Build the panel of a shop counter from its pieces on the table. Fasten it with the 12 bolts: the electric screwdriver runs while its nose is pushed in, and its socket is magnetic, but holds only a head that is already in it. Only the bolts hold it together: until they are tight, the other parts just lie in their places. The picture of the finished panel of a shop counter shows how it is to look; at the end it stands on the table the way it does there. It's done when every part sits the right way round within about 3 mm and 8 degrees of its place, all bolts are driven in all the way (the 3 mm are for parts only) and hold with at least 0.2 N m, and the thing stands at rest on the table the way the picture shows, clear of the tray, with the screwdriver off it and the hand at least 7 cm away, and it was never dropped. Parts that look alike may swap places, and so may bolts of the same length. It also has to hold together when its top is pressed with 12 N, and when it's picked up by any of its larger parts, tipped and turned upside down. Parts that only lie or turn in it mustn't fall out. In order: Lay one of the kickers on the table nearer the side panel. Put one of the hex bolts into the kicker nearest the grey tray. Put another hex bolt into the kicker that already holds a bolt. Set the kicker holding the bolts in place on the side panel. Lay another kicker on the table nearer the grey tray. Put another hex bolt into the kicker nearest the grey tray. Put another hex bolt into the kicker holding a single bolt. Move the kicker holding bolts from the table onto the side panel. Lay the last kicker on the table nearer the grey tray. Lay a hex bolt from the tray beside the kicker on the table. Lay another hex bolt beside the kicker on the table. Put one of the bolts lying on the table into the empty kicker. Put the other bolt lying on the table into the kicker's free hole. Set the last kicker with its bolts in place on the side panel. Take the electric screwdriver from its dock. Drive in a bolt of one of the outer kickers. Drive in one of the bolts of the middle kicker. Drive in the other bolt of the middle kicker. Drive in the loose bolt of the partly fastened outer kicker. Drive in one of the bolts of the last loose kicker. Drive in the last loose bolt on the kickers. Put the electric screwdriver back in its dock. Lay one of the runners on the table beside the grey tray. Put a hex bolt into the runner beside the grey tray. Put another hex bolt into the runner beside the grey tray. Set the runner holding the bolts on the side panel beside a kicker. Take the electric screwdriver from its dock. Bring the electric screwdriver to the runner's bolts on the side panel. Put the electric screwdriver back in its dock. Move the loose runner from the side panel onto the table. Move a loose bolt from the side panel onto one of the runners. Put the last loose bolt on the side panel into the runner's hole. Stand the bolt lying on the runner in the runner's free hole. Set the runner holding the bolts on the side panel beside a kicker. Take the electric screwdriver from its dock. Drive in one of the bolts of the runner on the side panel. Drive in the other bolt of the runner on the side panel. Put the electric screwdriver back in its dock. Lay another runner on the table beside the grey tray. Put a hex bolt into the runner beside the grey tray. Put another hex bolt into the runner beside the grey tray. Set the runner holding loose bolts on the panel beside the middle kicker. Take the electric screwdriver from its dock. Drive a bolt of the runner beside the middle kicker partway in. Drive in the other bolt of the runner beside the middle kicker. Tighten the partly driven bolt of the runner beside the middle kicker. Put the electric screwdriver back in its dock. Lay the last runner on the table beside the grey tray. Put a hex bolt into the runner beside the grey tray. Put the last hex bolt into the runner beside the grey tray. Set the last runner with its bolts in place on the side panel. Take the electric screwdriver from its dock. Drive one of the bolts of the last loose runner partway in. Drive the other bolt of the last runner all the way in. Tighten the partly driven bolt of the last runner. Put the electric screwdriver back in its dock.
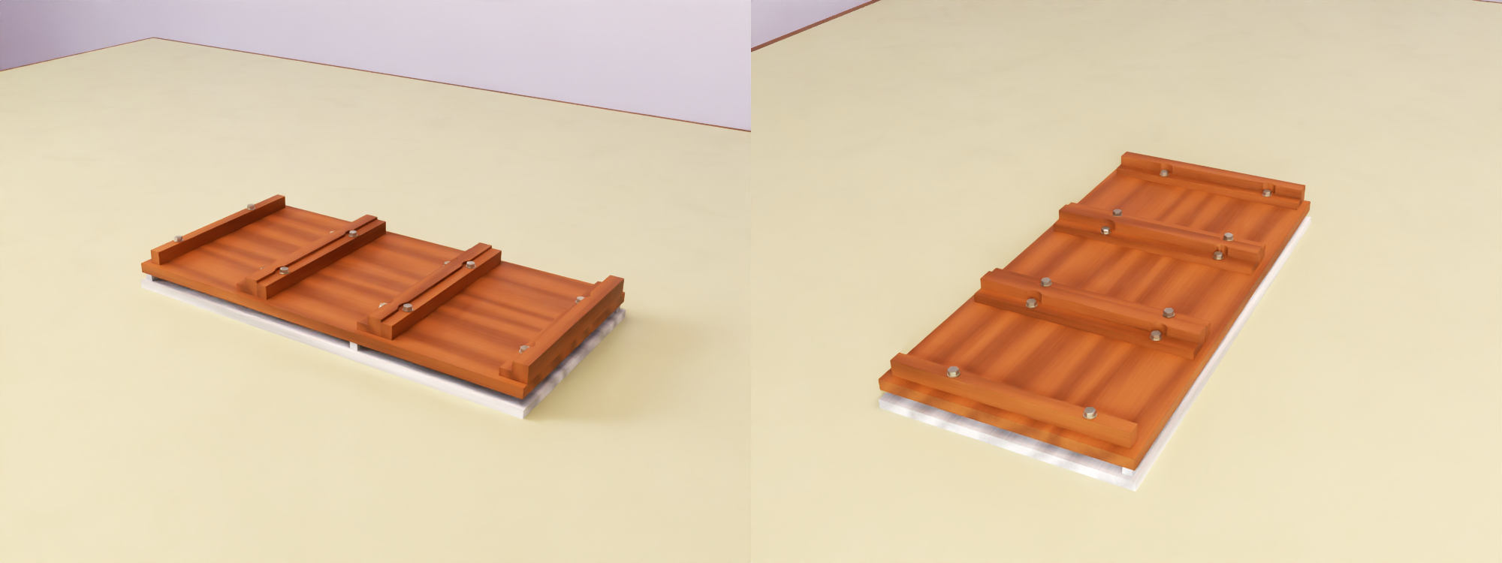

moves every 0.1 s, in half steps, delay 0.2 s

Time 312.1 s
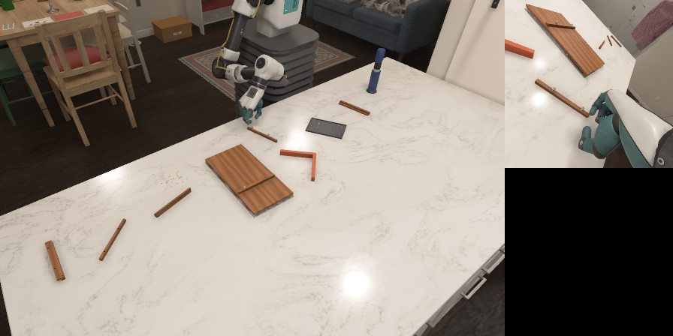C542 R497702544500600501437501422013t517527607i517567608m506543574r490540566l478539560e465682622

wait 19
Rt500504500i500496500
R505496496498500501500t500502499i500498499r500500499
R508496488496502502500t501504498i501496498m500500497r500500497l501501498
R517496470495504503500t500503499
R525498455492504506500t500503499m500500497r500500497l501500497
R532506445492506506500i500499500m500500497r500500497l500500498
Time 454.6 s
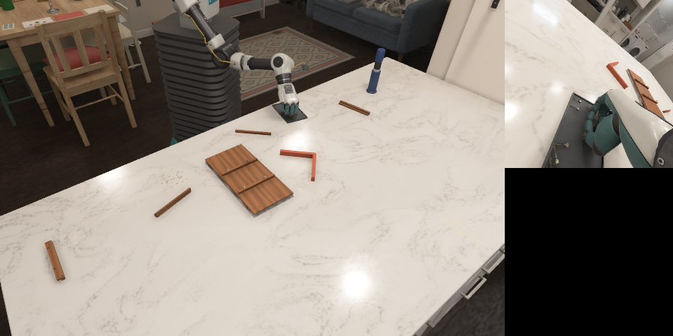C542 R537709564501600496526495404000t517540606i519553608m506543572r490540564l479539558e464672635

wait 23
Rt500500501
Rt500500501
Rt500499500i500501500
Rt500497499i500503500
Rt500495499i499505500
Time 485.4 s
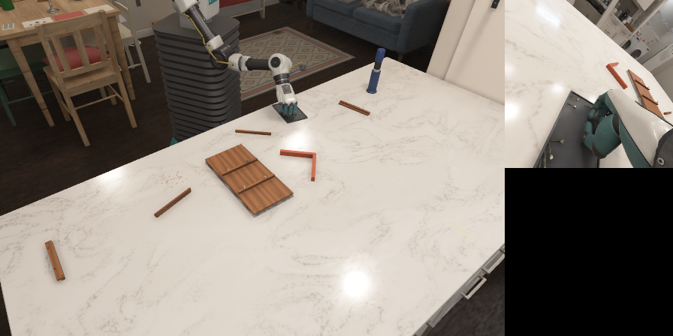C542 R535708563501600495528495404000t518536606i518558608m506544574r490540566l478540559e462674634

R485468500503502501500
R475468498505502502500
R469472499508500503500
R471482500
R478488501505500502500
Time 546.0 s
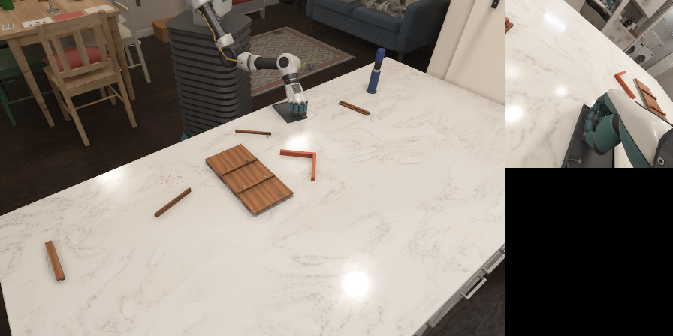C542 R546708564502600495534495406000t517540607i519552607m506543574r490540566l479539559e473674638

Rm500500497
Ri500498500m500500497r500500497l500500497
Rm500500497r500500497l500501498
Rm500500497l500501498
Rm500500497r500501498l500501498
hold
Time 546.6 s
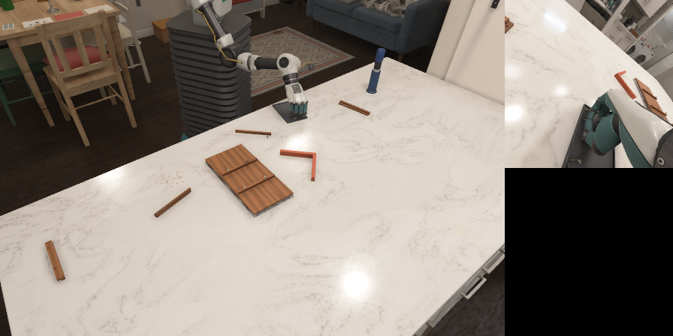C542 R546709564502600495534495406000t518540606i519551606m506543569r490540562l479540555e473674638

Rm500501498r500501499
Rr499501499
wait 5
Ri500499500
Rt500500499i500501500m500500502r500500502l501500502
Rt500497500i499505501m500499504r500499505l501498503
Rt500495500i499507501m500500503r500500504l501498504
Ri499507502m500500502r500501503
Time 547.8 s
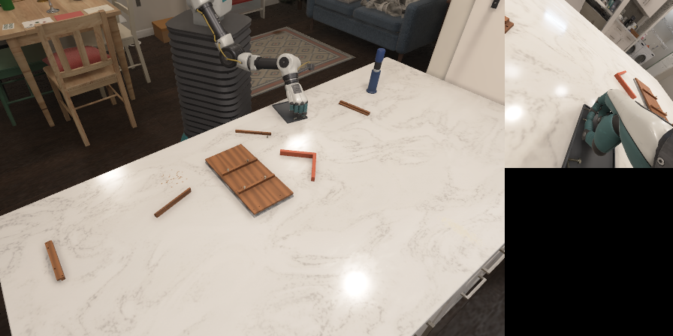C542 R546709564502600495534495406000t517539606i519552606m507544568r490541562l479540555e473674638

Ri499507502m500500502r500500502l500500502
Ri499506502
R499496503i499505502m500500502l500500501
R497490504m500500502r500499501l500500501
R492480502m500500502
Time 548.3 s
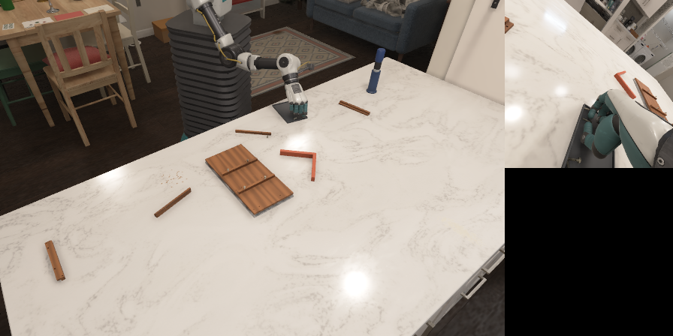C542 R546709564502600495534495406001t518535606i518559607m507544571r490541565l479539559e472674638

R485472500503500501500i500499500
R474468501505500502500i500497499m500500501
R470470501505500502500
R470478501505500502500
R476486500505500502500i500499500
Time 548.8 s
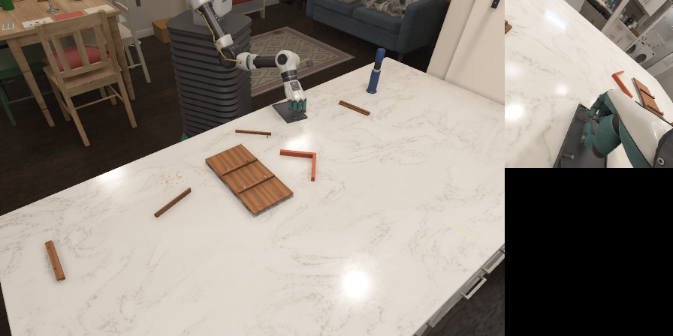C542 R542704564501600497534497406002t518535606i518560608m507544573r490540566l479539559e470674636

R485492500
hold
hold
hold
hold
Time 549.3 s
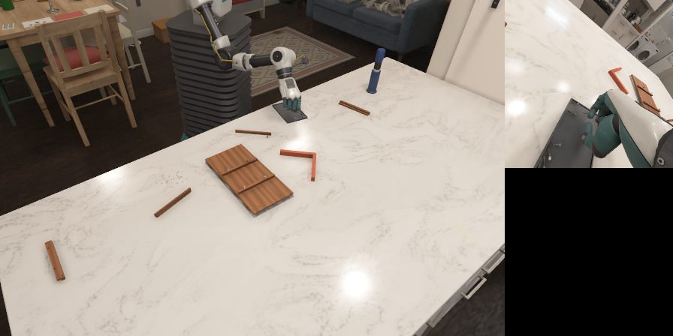C542 R538702564500600500534500406001t518535606i518559608m507544574r490540566l479539559e467674634

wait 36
R505498502498498501500
R512502501497494499500
R521508503495488498500
R529514504495482498500
R532518503495482498500
R528520503495484498500
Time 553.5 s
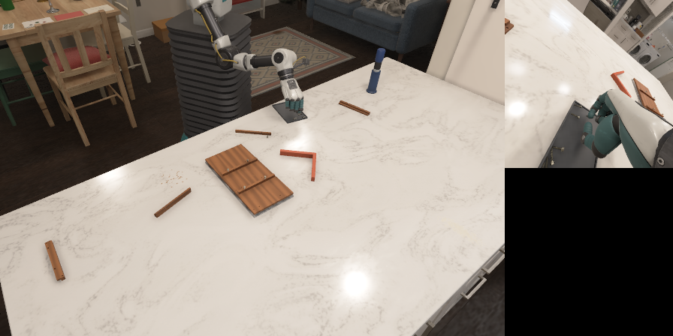C542 R542704564500600498541498409001t518535606i518559608m507544574r490540566l479539559e469674635

R519518502496490497500
R507514501
R500508500499498498500
R498504501
hold
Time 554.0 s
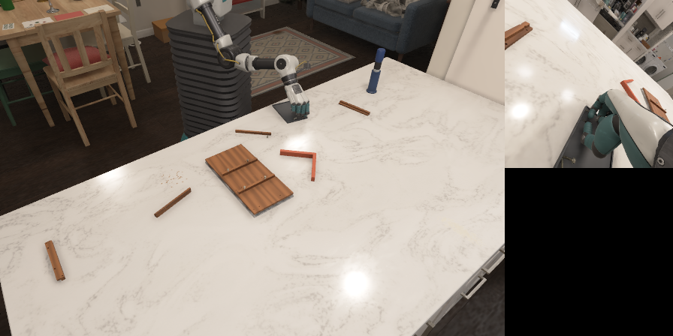C542 R546709563502600496548495412001t518535606i518559608m507544574r490540566l479539559e470674636

hold
Rt500501500i500498500
Rt500504500i501495500
hold
Ri501496500
Rt500502500i500497500
Rt500503500
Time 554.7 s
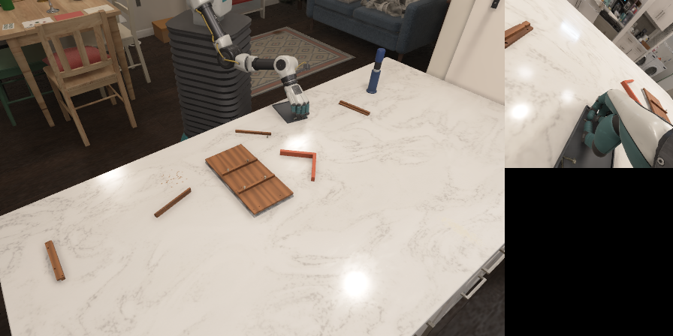C542 R546709563502600495548495412000t518538606i519554607m507544574r490540566l479539559e470674636

Rt500501500i499500500
Rt500501499i500498499r500500499
Rm500500497r500500497l500501498
Rt501502499i501496499l501500497
Ri501497498m500500497r500500497l501500497
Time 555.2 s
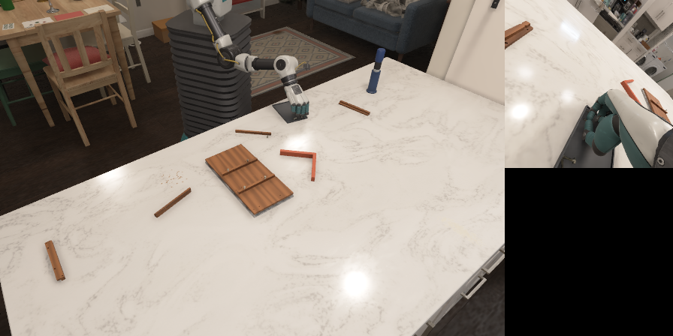C542 R546709563502600495548495412000t518539606i519553608m507544574r490540566l479539559e470674636

R499498503t500502499m500500497r500500497l501500498
Rm500500497l500501498
Rm500500497r500501498
Rr500501498l500501498
Rm500500498
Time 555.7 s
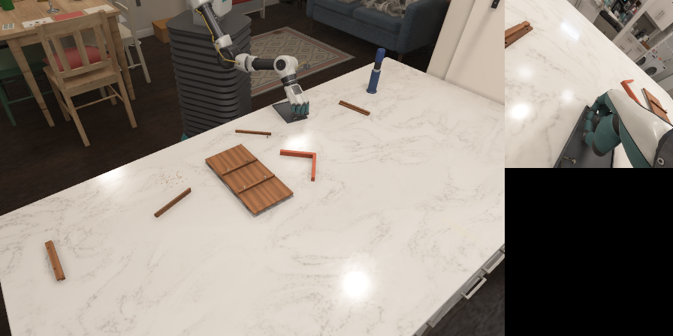C542 R546709563502600495548495412000t518539606i520552607m507544568r490540561l479540555e470674636

Rr500501499
Rr500501499
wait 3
Ri500497499
R501494502t500501499i500498499m500500501r500500501
R500490500t500501500m500500502l500500501
R497482499i500499499m500500503r500500502l500500502
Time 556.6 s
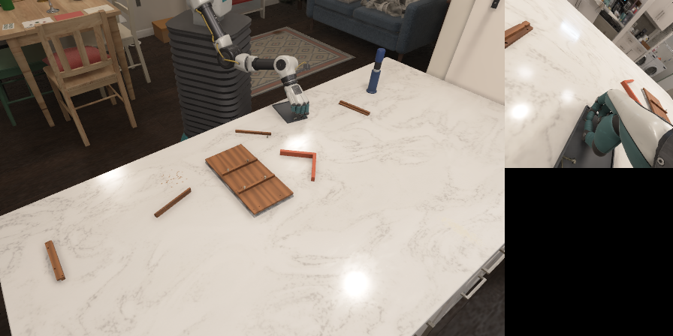C542 R546709563502600495548495412000t518539606i519552608m507544566r490542559l479540554e470674636

R494474496498498501500
R485470492495492504500t500501500m499500502r500499502l500499502
R477470484493484508500m499500502r500499502
R464474475492476511500t500499500
R455480466490470511500m500500502r500500501l500500501
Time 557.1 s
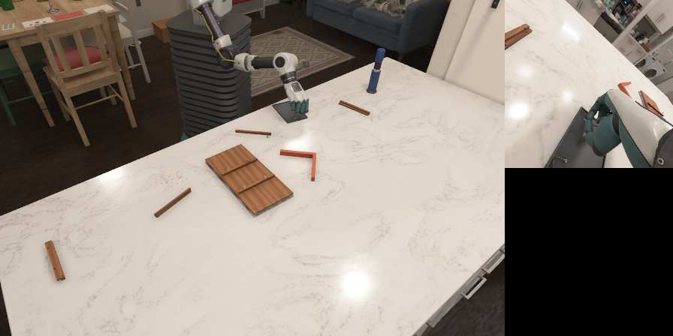C542 R544704561500600493552494415000t518539606i519552608m506544570r490541562l478539556e469674633

R448484460489468514500
R446486459487466515500t500501500i500499500r500500501
R445486457485464516500
R447488458487464515500l501500501
R447488456487466515500
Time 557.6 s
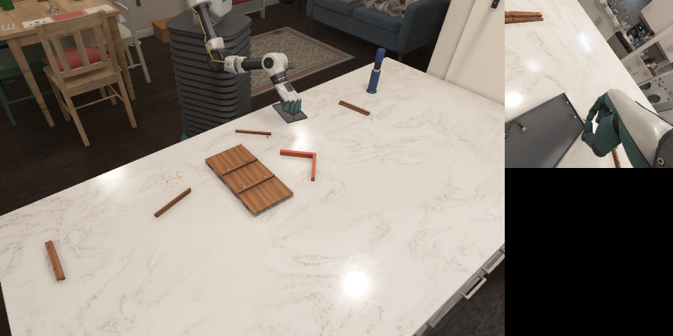C542 R532701551491598482574494433000t518539606i519552608m506543571r490541564l478539557e457673624

R447486458486466513500
R447490456487466515500m500500501
R447490456487466515500
R447490458487466515500
R447488458486466513500
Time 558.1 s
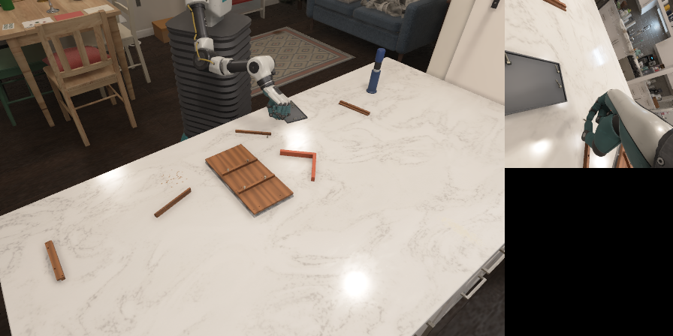C542 R517699537486593466592500461000t518539606i519552608m506543572r490541564l479539558e444668614

R452490463488468512500
R459492468490474511500
R470494479493480508500
R480494485495488504500
hold
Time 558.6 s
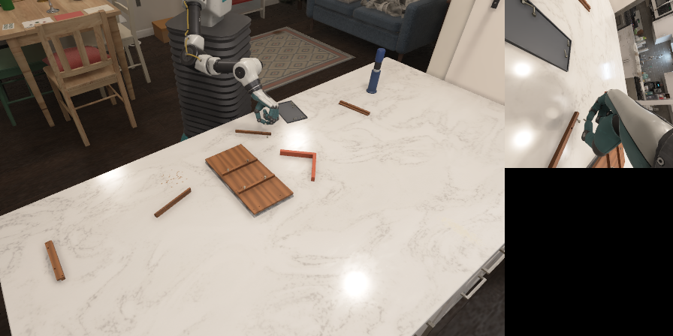C542 R508697529487588455598506482000t518539606i519552608m506543572r490541564l479539558e433662607

R496496500498498501500
hold
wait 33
R499496503498500501500
R496496506495500503500
R491500509490500502500
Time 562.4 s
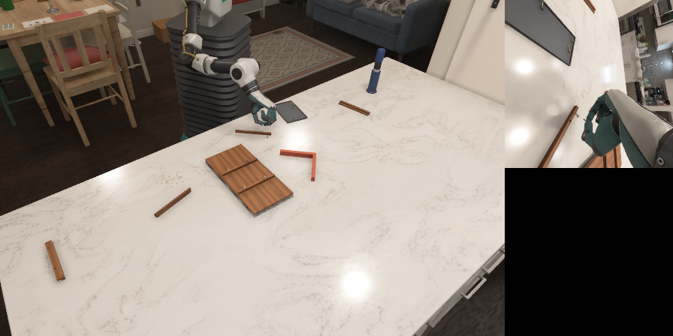C542 R507697528487588454599506485000t518539606i519552608m506543572r490541564l479539558e432661607

R480506509481500502500
R470510512473500504500
R462512513465498505500
R458512515461498507500
R456514514459498506500
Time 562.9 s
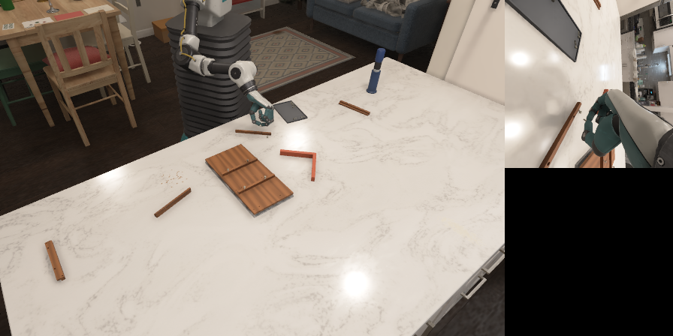C542 R502699529485578439598506484000t518539606i519552608m506543572r490541564l479539558e423664610

R458514515460498505500
R465512514465498505500
R471510514469498505500
R480506509478498504500
R487504506486498502500
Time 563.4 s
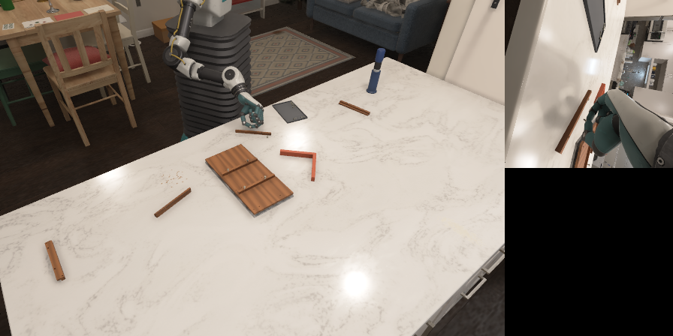C542 R493702531483557419598506484000t518539606i519552608m506543572r490541564l479539558e411668617

hold
hold
hold
hold
hold
hold
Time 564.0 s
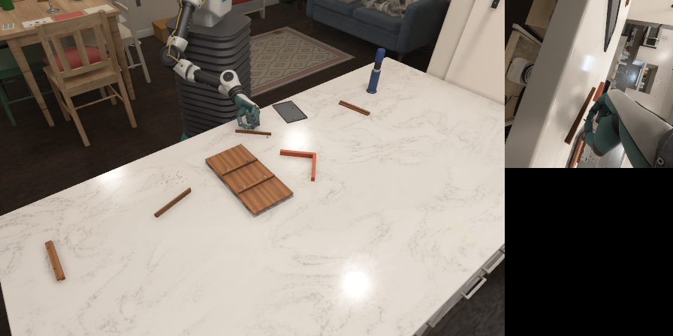C542 R491703532483549415599506484000t518539606i519552608m506543572r490541564l479539558e409668619

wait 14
R500500500
R500502500
R501502502
hold
R499500503
hold
R500498500
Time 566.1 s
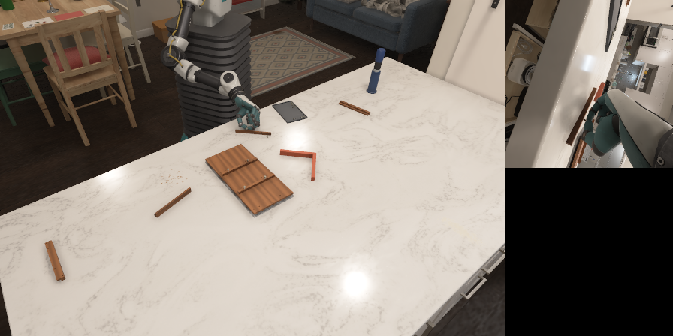C542 R491704531483549415599506484000t518539606i519552608m506543572r490541564l479539558e409669619

R504496498
R504496498
R500498500
R497498504
R498500505
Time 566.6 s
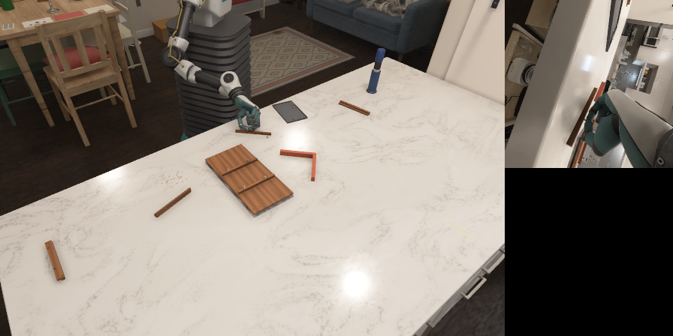C542 R491704531483549415599506484000t518539606i519552608m506543572r490541564l479539558e410669619

hold
R499500503
hold
R498500501
hold
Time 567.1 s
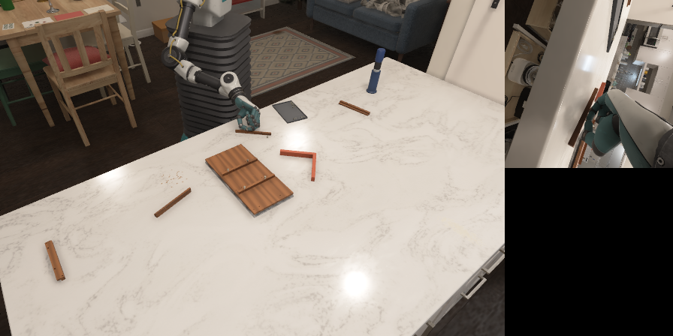C542 R491705531483549415599506484000t518539606i519552608m506543572r490541564l479539558e410669620

hold
hold
hold
hold
hold
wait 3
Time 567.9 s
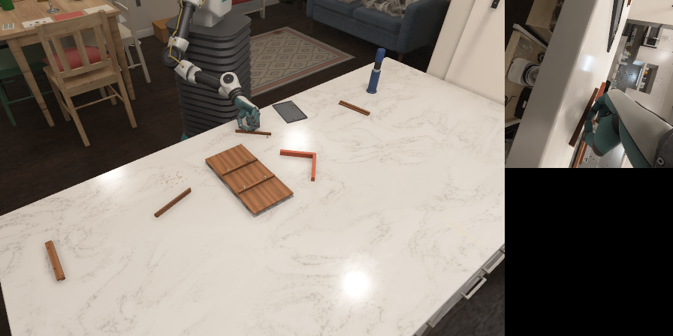C542 R491705531483549415599506484000t518539606i519552608m506543572r490541564l479539558e410669620

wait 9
R501496502
R501492502
R502488504500502500500
R505480506502502499500
R517472512506506493500
R528470518510512489500
R540472525515516484500
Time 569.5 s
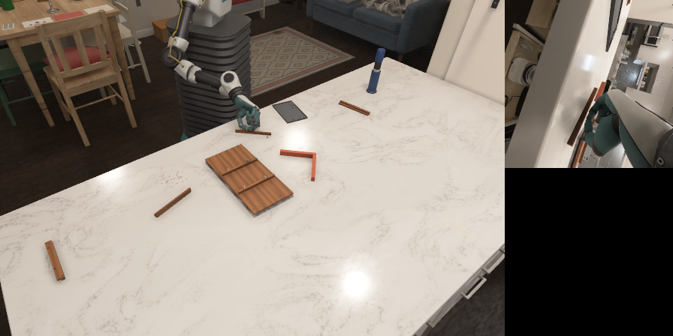C542 R491703532483551415598505483000t518539606i519552608m506543572r490541564l479539558e410669619

R550474532518520481500
R558478535519522478500
R558486535520524477500
R556490531523524478500
R556496531523524478500
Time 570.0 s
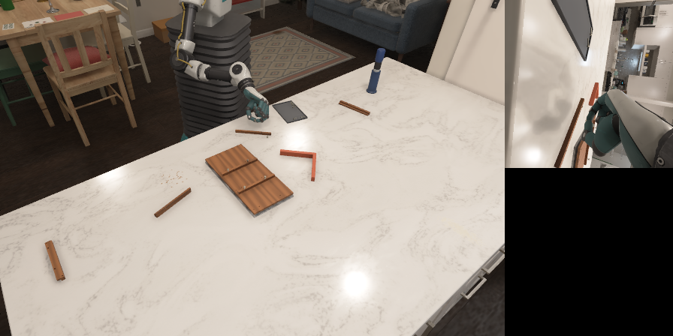C542 R502698539479564426594494468000t518539606i519552608m506543572r490541564l479539558e424676624

R557498533523524478500
R555500532523522478500
R554498530523522478500
R553500528524522480500
R553500528524522480500
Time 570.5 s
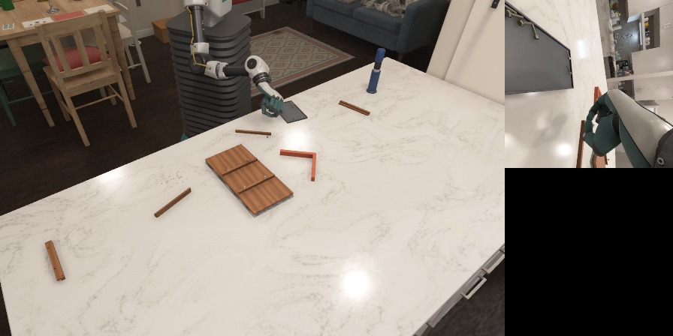C542 R518699548480583447583485446000t518539606i519552608m506543572r490541564l479539558e443679629

R552500527524522480500
R550502527524524480500
R551502525524522480500
R552504527524522480500
R551504529526522479500
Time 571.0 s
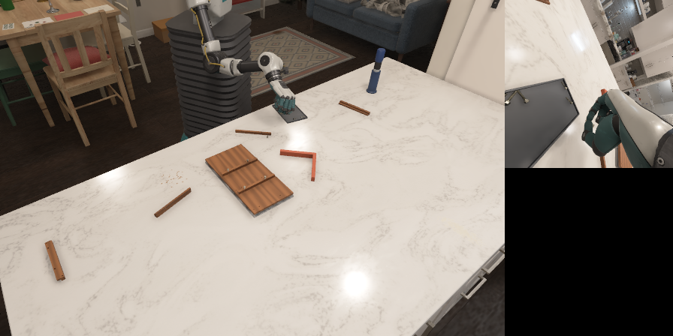C542 R531701555487594469568486428000t518539606i519552608m506543572r490541564l479539558e458678632

R549504530525522482500
R545504525523522483500
R540508523521518484500
R527510520516514488500
R518512516509510491500
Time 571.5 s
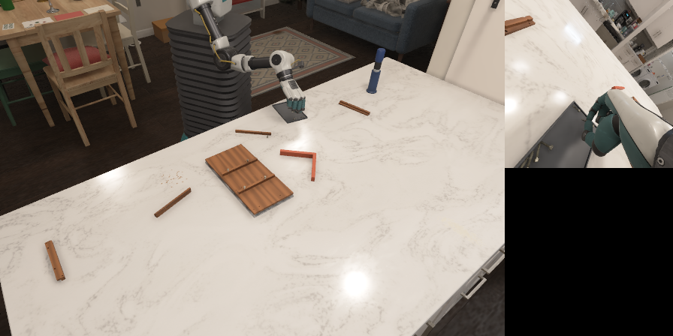C542 R542703561497599489553492415000t518539606i519552608m506543572r490541564l479539558e469674635

R510514511505506496500
R504512505
R501512502
R498508501
R498506501
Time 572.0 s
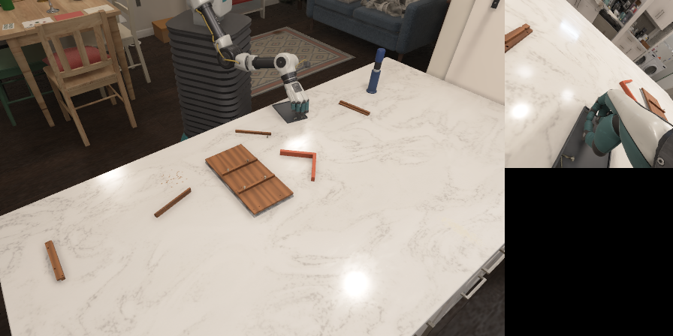C542 R546707564502600496547496412000t518539606i519552608m506543572r490541564l479539558e470674636

hold
hold
hold
hold
hold
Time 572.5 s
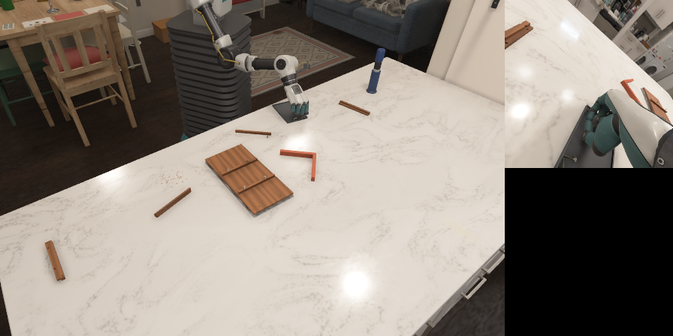C542 R546709564502600496547495412000t518539606i519552608m506543572r490541564l479539558e470674636

hold
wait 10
Rt500499500i500501500
Rt500496500i500504500
Rt500495500i499505500
Rt500498500
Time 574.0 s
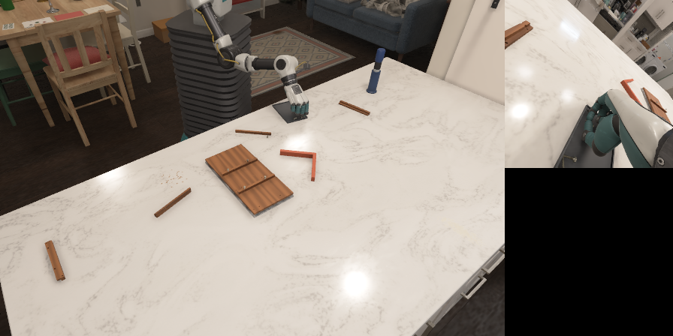C542 R546709564502600496547495412000t518538606i519552607m506543572r490541564l479539558e470674636

hold
hold
hold
R499492503
R498486501
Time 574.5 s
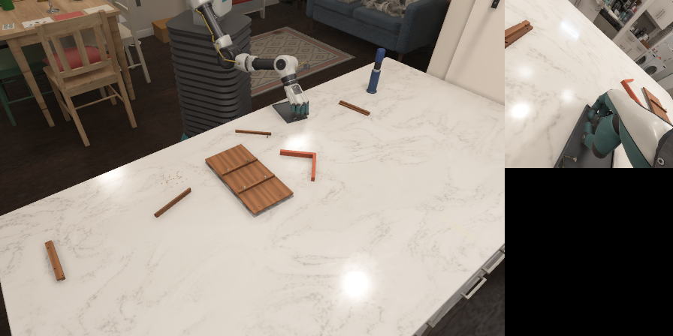C542 R546709564502600496547495412000t518536606i519557607m506543572r490541564l479539558e470674636

R493476499i500502500
R488470497503500501500m500500501r500500501l500500501
R479468497505500502500r500500502
R471472494506500504500m500500502
R471478494l500500501
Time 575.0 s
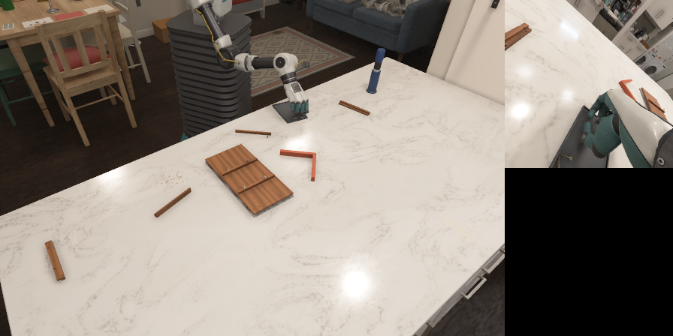C542 R544705563501600497547497412000t518536606i519558607m506543573r490541564l479539558e469674634

R476486496504500503500
R487492500
R494494501
hold
hold
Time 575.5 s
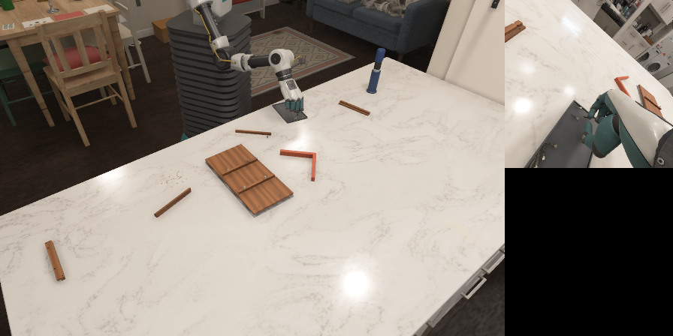C542 R539702562499600500547500412001t518536606i519559608m506543574r490541566l479539560e466674631

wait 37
R504498503
R509502505499504498500
R519510507496506497500
R523516507494510496500
R522520510492508497500
R518520509495506498500
